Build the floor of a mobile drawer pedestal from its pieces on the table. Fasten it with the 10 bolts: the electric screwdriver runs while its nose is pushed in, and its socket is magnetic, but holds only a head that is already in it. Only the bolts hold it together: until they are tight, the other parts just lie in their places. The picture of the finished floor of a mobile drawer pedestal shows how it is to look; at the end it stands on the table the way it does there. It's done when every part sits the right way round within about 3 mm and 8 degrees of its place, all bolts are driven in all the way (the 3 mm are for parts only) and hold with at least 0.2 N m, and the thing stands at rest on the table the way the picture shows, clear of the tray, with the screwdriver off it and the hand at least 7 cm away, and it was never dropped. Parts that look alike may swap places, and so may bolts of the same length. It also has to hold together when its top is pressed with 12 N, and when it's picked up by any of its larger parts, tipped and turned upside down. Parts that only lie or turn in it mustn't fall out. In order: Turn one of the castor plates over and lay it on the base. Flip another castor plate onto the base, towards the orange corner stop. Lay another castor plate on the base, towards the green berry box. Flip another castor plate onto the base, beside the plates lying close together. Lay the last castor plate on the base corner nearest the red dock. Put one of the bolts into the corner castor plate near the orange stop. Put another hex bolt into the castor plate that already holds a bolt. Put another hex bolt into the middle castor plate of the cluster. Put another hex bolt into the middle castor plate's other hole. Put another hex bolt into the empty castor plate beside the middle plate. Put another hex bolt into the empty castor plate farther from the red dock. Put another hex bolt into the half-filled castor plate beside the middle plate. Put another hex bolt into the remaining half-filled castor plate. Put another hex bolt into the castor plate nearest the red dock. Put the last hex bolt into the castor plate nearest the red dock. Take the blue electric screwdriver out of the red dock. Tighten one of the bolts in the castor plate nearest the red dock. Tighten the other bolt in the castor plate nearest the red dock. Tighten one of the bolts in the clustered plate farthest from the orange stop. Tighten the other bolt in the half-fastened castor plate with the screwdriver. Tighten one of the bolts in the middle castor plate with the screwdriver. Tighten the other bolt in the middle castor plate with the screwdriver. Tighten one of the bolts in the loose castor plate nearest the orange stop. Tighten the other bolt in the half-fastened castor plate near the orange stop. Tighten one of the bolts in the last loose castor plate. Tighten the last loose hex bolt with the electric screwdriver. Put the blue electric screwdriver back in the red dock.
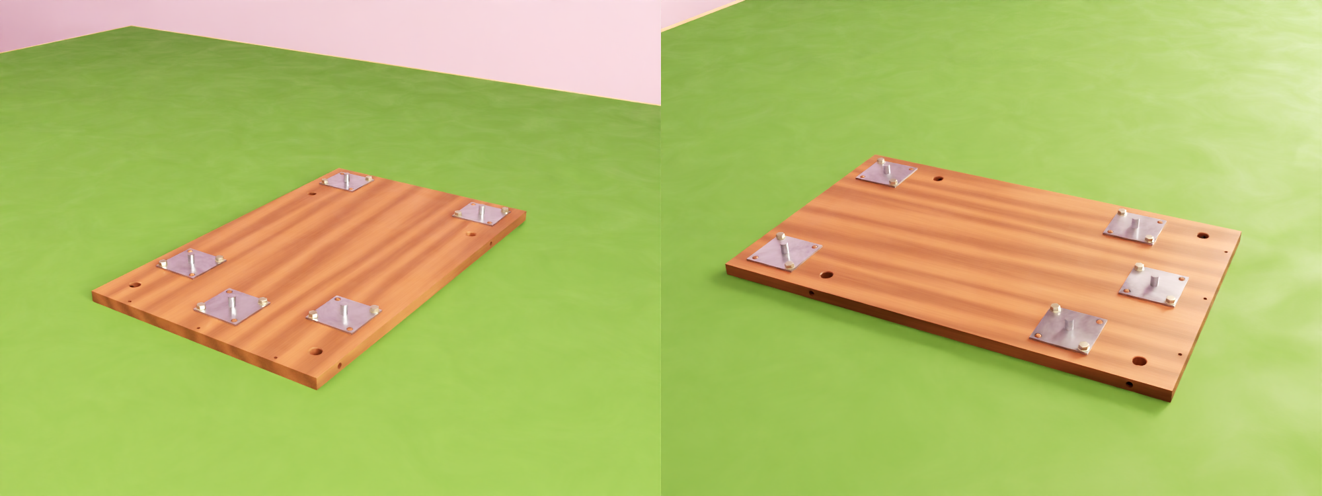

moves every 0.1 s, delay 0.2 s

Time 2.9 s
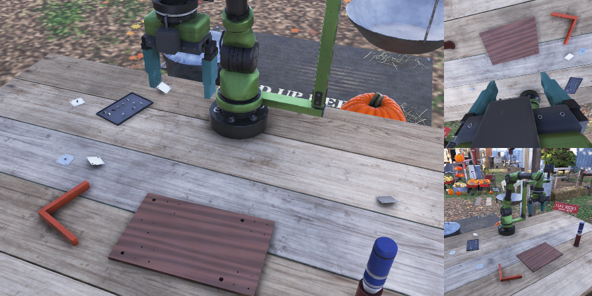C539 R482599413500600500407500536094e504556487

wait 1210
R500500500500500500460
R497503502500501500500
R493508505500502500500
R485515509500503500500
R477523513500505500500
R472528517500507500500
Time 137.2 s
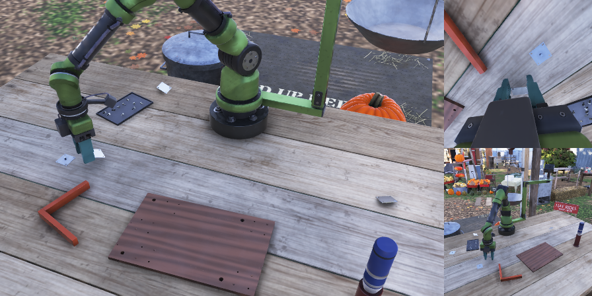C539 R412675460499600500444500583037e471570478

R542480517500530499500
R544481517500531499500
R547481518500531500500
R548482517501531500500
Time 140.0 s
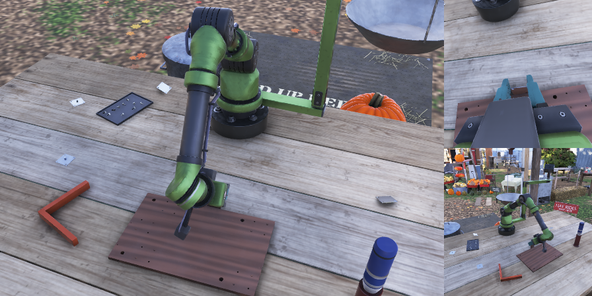C539 R494675425521571567595500470037e495586445

R494507481
R494509483
R495510485
R496509487
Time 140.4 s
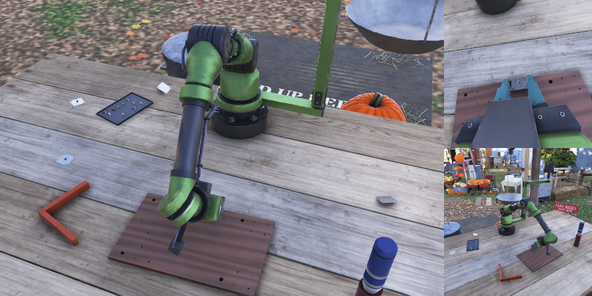C539 R492677416521571567595500470037e493593441

R496506490
R497504493500500500514
R499502497500500500511
hold
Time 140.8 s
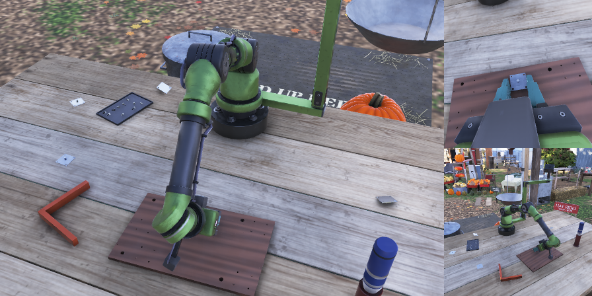C539 R490680411521571567595500470037e492600437

R500501500
hold
hold
hold
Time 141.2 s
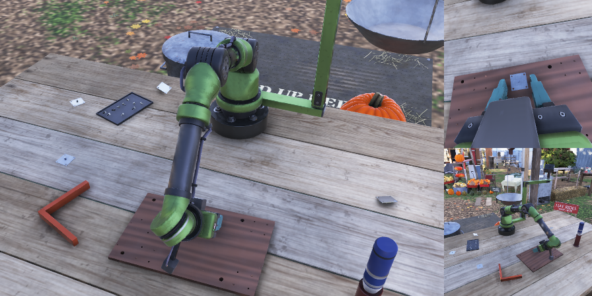C539 R490680410521571568595500470050e492601437

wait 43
R501497500
R501492500499500500497
R500489501493496502500
R499492503485490504500
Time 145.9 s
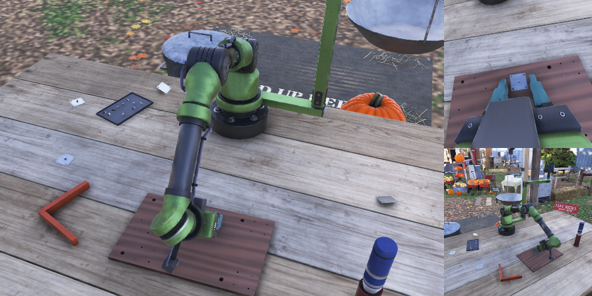C539 R490679410521571567595500470048e492601437

R501496504477486505497
R502499504472485505500
R502500503470484503497
R501500503471484502500e501459542
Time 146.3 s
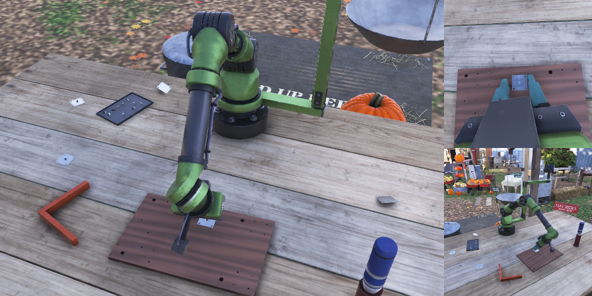C539 R490677411508586550599500485042e496587444

R500500502474485500497
R500500501479488499500
R500500501485491499497
R500500501490494499500
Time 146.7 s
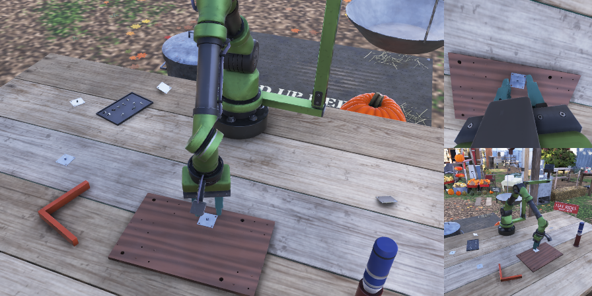C539 R490677412500599513600500507036e497569461

R500500500495497500500
R500500500498499500500
hold
hold
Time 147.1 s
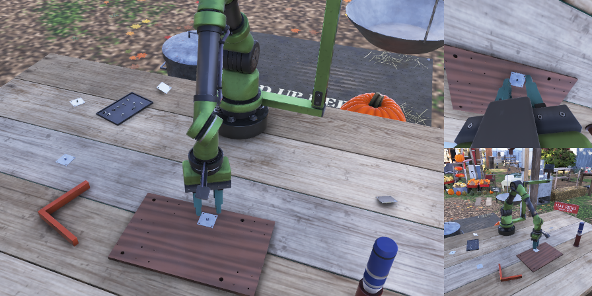C539 R491677413500600500599500514033e497565468

R500500500500500500504
hold
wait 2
R500500500500500500497
hold
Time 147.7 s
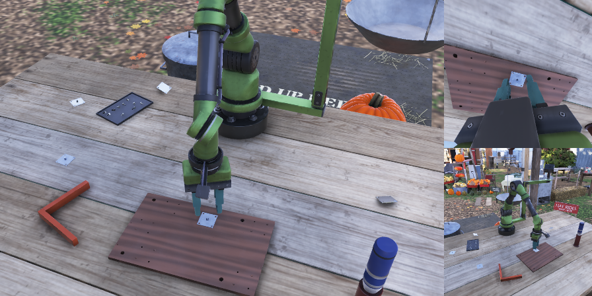C539 R490677413500600500599500514037e497565468

hold
R500500500500500500509
hold
hold
hold
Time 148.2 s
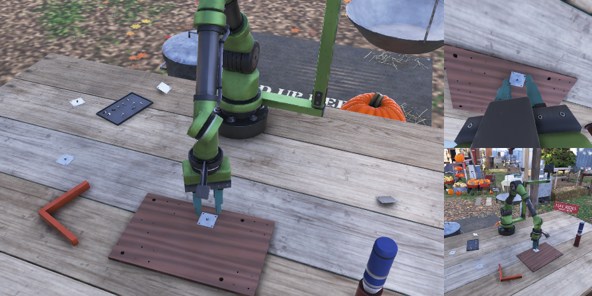C539 R490677413500600500599500514033e497565468

hold
R500500500500500500497
hold
hold
R500501500
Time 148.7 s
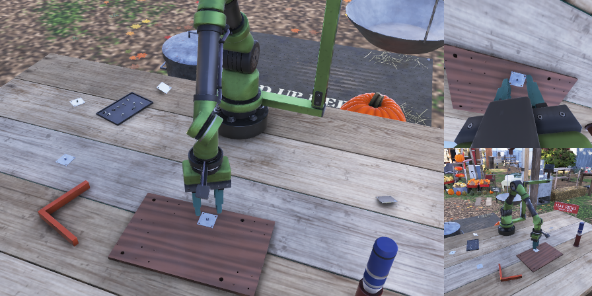C539 R490677413500600500599500514035e497565468

R499503500
R499505499
R499509499
R499511499500500500504
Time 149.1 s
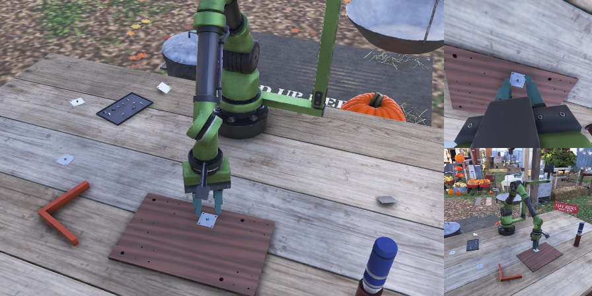C539 R490678413500600500599500514033e497565468

R499511499
R500507499
R500504499
R500502500500500500504
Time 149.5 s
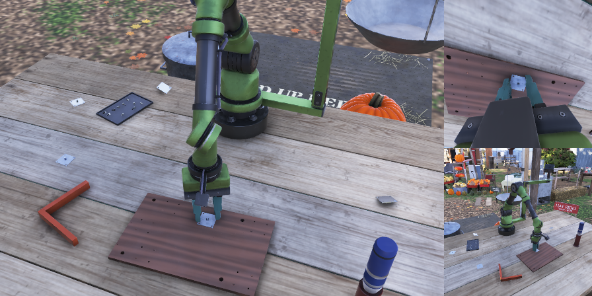C539 R490682412500600500599500514033e496567465

hold
R500500500500500500463
hold
hold
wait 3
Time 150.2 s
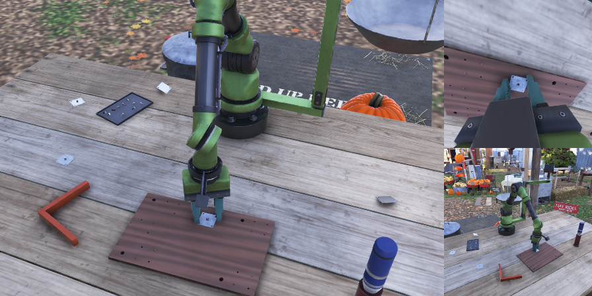C539 R490682412500600500599500514037e496567464

hold
hold
hold
hold
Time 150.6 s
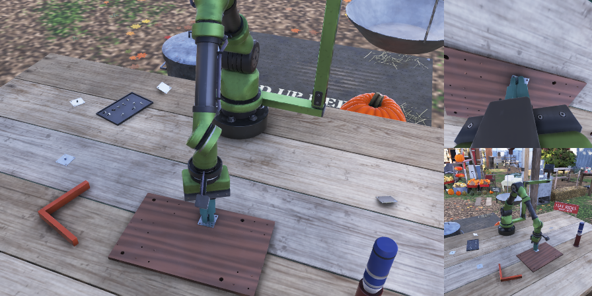C539 R490682412500600500599500514004e496567464

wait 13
R500499500
R500495500
R501490501500498500500
R503486500500489500500
R505485499500479500500
R507489497500472500500
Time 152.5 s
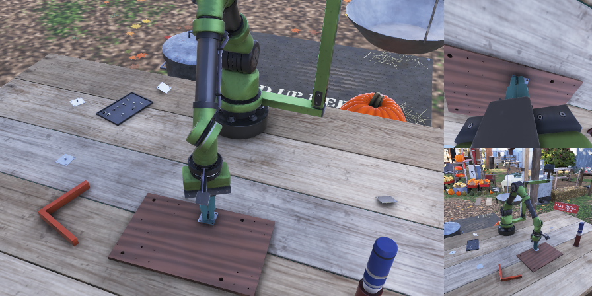C539 R490680412500600500599500517004e496566466

R509495496500468500500
R509499496500466500500
R510500496500466500500
R510500497500466500500e493503498
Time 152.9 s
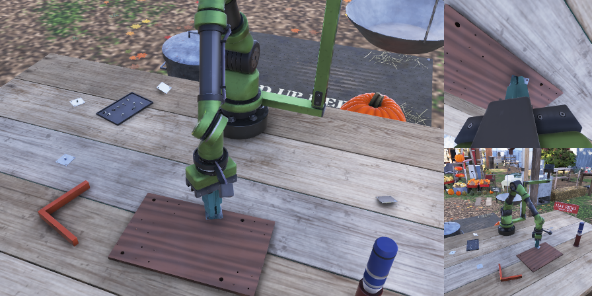C539 R494676411500600499583501556004e496565468

R510501497500466500500
R510501497500465500500
R511500496500465500500
R511499496500466500500
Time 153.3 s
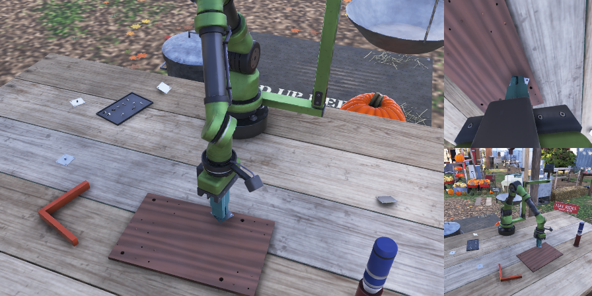C539 R498676409500600499545501589004e494566467

R511499497501466500500
R511500497501466500500
R511500496500466500500
R511499496500465499500e493504497
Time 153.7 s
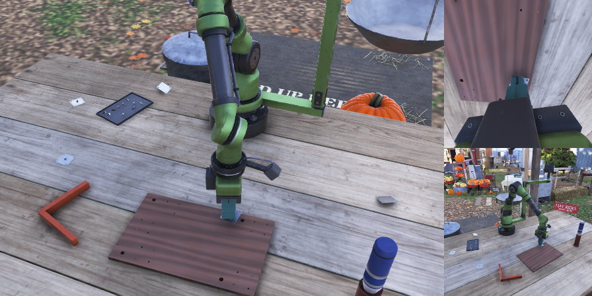C539 R503676408500600500495500600004e493567466

R512498497500465499500
R512499497500466500500
R512500496500466500500
R512501496500466500500
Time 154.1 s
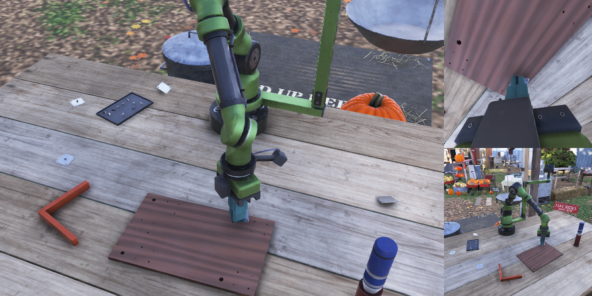C539 R508675407500600500447500585004e490568465

R512501496500466500500e494506495
R512500497500465500500
R512500497500466500500
R512500497500467500500
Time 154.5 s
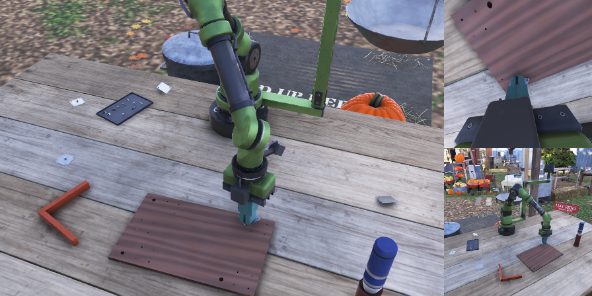C539 R513676405500600500413500549004e489570462

R510500497500468500500
R509500498500473500500
R507500498500479500500
R505503499500487500500
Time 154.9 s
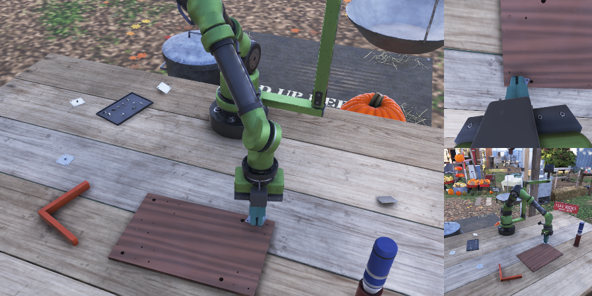C539 R517676404500600500400500502004e488573460

R502506500500493500500
hold
hold
R500500500
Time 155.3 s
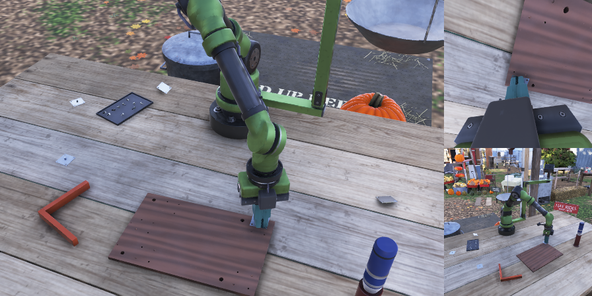C539 R519677404500600500401500485004e488574459

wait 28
R500501500
R500505500500501500500e496504498
R500508500
R500509500500502500500
R500508500
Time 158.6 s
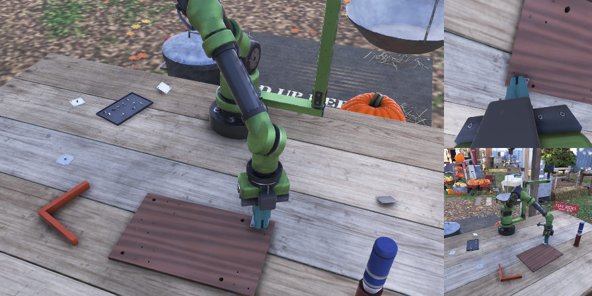C539 R519678404500600500401500486004e487575458

R500506500
R500505500
R501504500
R501503500
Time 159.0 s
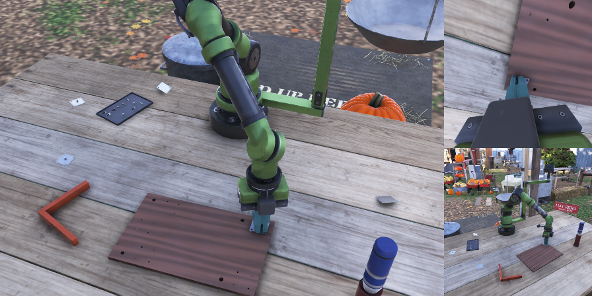C539 R519681404500600500401500488004e487576456

hold
R501501500500500499514
hold
hold
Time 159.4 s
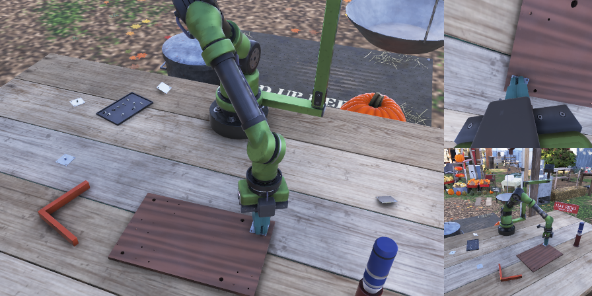C539 R519682404500600500401500487004e487577456

hold
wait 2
R501501500500500500500
hold
hold
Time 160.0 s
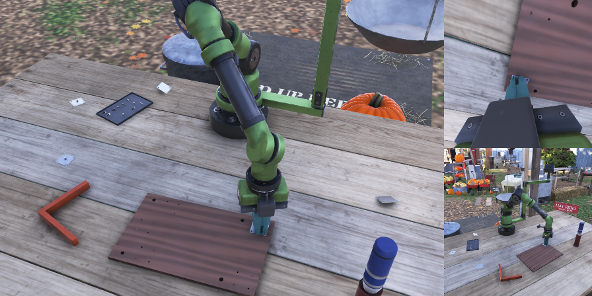C539 R519682404500600500401500487012e487577456

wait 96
R500499500
R500494501
R503486501
R509477502
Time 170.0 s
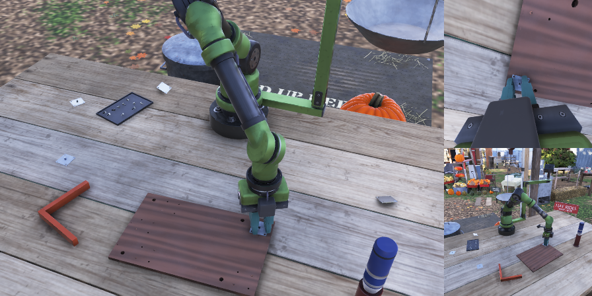C539 R519682404500600500401500487018e487577456

R520476504500500500536
R534485507500501500500
R544495509
R547498510500501500500
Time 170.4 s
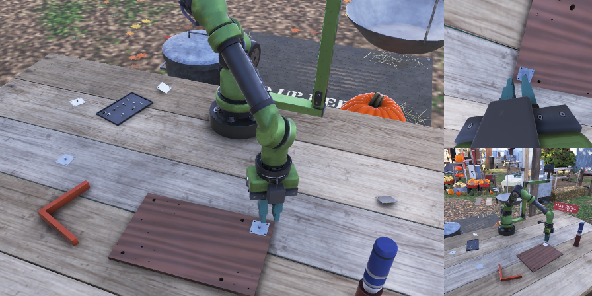C539 R526673405500600499401500488018e489573459

R547499509500501500500
R547499509500501500500e521505489
R548500509500501500500
R548500509
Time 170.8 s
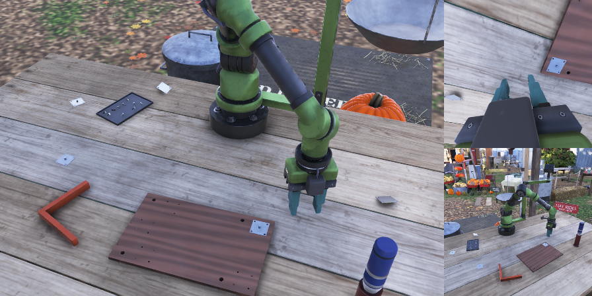C539 R545673409500600500401500489049e499572457

R548500510500501500500
R548498510
R548498510500501499500
R549497509500501499500
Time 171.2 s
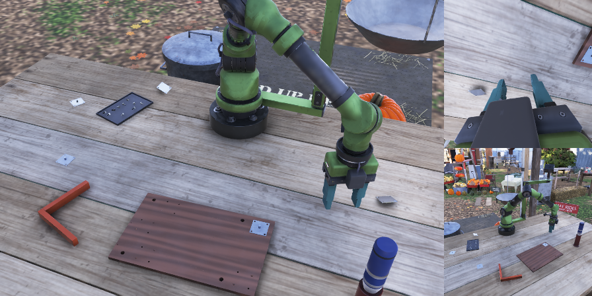C539 R566672413499600500400499491054e510575452

R548497509
R546497508500501500500
R538503507e524514494
R525511505
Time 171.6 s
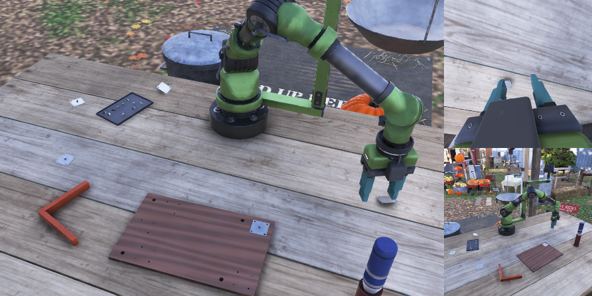C539 R586671417500600500400500492054e523579450

R512515502
R504513501
R501508501
hold
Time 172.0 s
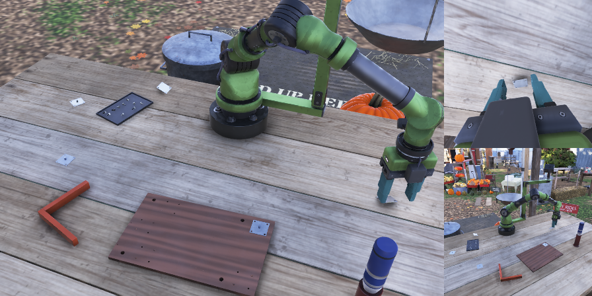C539 R596676419500600500400500493054e531584448

hold
hold
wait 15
R500504500
R499509500500501500500
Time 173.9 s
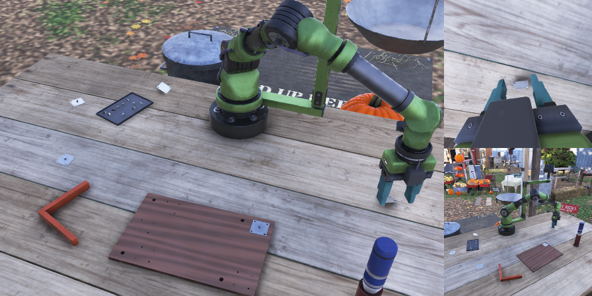C539 R596677419500600500400500492054e532585447

R498512500
R498512500500501500500
R499508500500501500500
R500503500
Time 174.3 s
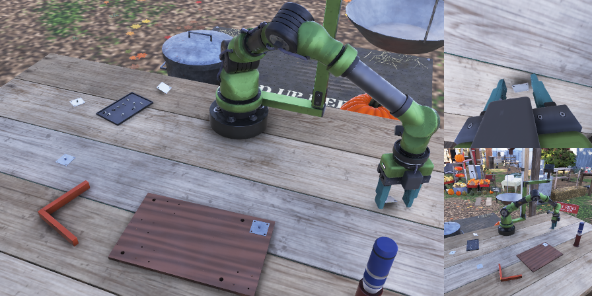C539 R595680419500600500400500493054e532586446

hold
R500500500500500500497
R500500500500500500496
R500500500500500500509
hold
R500500500500500500497
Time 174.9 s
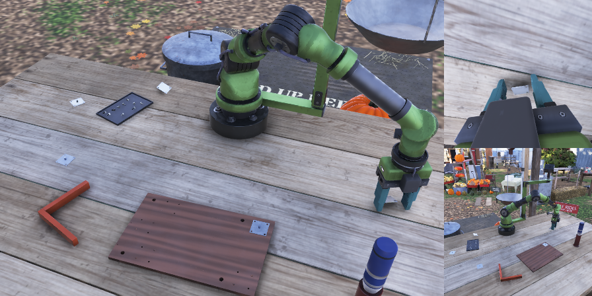C539 R595682419500600500400500494054e532587446

hold
R500500500500500500497
hold
hold
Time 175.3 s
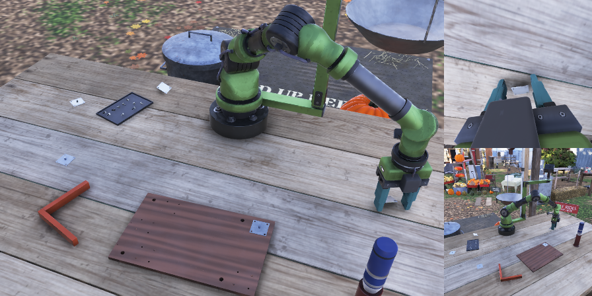C539 R595682419500600500400500494053e532587446

R500500500500500500497
hold
R500500500500500500497
R500500500500500500497
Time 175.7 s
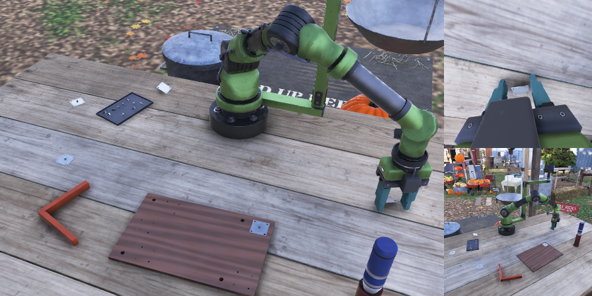C539 R595682419500600500400500494050e532587446

hold
hold
R500500500500500500509
hold
hold
R500500500500500500497
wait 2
R500500500500500500509
R500500500500500500497
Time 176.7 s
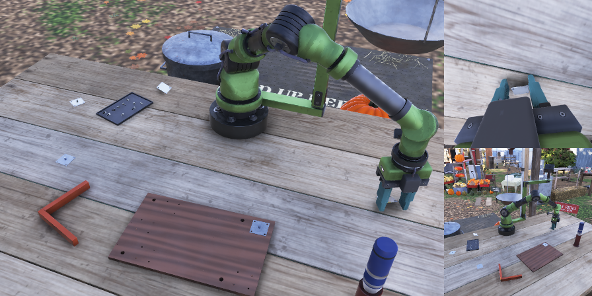C539 R595682419500600500400500494043e532587446

hold
hold
R500500500500500500496
hold
hold
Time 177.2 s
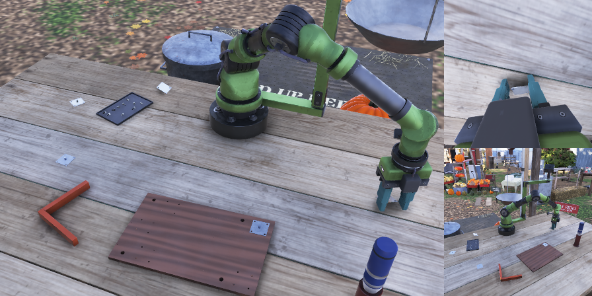C539 R595682419500600500400500494037e532587446

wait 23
R500497500
R499492501
R496484502499502500500
R491474503498507500500
